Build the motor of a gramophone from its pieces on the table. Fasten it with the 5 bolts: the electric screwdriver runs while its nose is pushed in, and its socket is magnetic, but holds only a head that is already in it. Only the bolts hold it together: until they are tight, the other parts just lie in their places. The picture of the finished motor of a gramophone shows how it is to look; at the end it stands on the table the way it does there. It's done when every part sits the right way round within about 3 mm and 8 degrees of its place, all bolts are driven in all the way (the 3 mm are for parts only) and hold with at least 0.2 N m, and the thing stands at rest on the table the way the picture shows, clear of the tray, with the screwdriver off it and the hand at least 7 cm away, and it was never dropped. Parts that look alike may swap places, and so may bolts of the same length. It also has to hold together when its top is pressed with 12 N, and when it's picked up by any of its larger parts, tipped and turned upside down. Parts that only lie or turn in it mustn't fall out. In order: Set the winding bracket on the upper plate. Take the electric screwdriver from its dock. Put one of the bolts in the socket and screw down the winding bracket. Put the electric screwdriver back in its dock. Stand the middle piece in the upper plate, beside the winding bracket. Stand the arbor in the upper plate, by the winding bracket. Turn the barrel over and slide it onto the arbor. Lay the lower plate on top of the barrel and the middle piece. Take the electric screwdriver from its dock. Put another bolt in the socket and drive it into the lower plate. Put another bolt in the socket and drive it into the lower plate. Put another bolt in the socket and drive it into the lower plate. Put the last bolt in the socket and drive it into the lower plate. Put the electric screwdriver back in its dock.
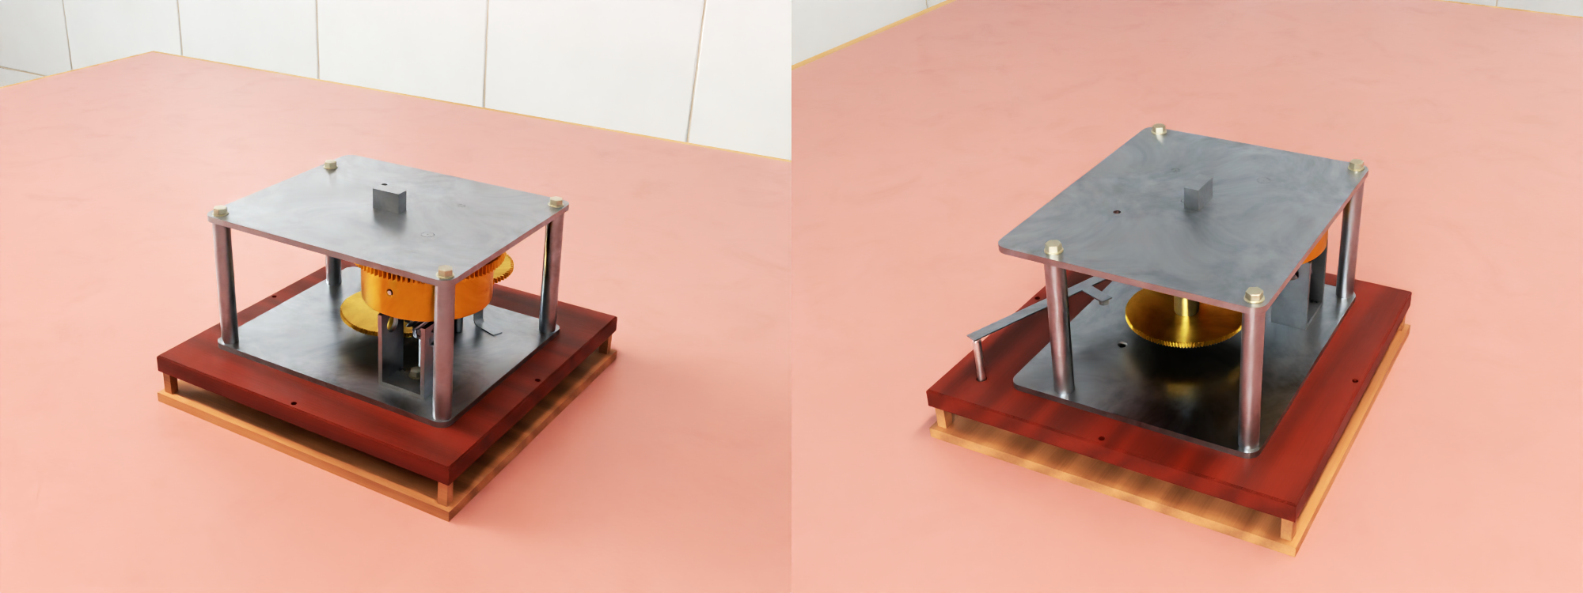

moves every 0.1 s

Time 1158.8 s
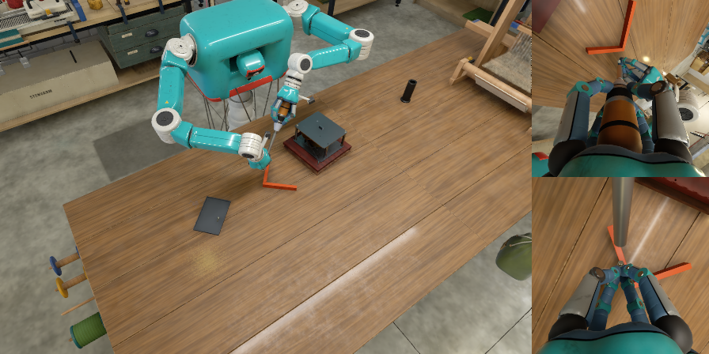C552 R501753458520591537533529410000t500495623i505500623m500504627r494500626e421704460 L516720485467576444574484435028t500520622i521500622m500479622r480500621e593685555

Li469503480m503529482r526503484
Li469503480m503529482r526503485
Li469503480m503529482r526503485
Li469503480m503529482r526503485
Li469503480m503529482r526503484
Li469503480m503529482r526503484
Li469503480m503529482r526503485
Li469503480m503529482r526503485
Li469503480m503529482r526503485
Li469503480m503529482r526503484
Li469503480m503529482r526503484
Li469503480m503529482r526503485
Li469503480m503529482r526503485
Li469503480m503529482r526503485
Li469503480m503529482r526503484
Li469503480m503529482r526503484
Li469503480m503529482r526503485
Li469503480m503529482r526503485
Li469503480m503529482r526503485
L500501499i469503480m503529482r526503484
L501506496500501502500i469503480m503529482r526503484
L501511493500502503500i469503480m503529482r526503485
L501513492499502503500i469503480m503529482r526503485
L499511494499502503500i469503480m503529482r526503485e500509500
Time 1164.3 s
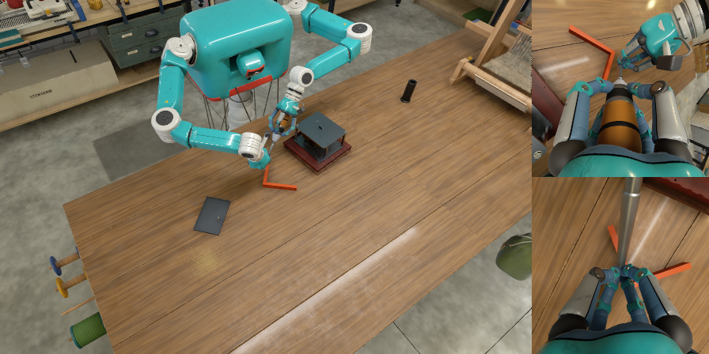C552 R501753458520591537533529410000t500495623i505500623m500504627r494500626e421703460 L515729479462575445465434434028t500520622i521500622m500479622r480500621e591678553

L500499501488523483500i469503480m503529482r526503485
L500498500488524483500i469503480m503529482r526503485e497486499
L500498501488524482500i469503480m503529482r526503485
L499498501488524482500i469503480m503529482r526503485
L499499501489523482500i469503480m503529482r526503485
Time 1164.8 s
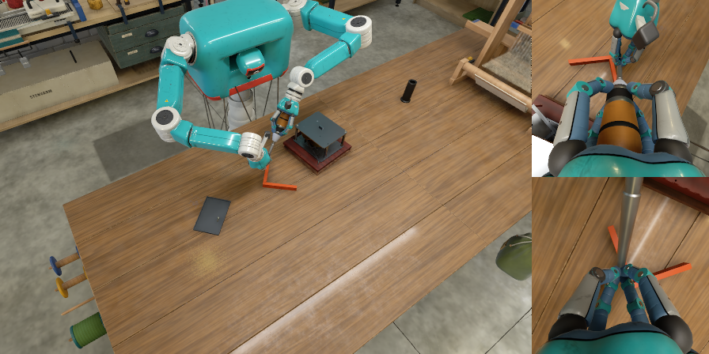C552 R501753458520591537534529410000t500495623i505500623m500504627r494500626e421703461 L515729480462575445426440470028t500520622i521500622m500479622r480500621e590671553

L500498500488523482500i469503480m503529482r526503484
L500498501491517487500i469503480m503529482r526503484
L499498501496508495500i469503480m503529482r526503485
Li469503480m503529482r526503485
Li469503480m503529482r526503484
